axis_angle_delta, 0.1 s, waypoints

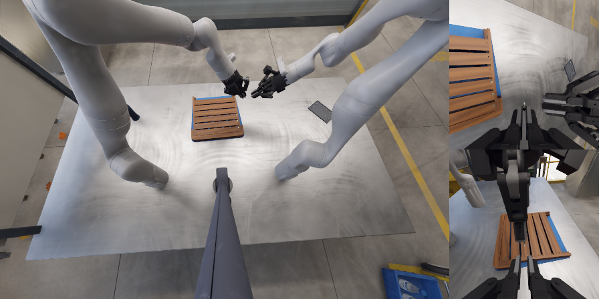R 402 -189 223, 1 76 -65, 100 -5 -4, 10. L 399 -117 229, 0 -51 -86, 0 -86 51, 5. Camera -104 -3 800, 36 -2 -93, -6 -100 0

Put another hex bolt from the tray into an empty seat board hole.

right position: 1.4 -8.7 -2.1; rotation: -0.31 0.67 -0.68 28.9
left position: 3.8 0.7 -8.5; rotation: 1.00 0.04 0.07 20.4; gripper: 0.0
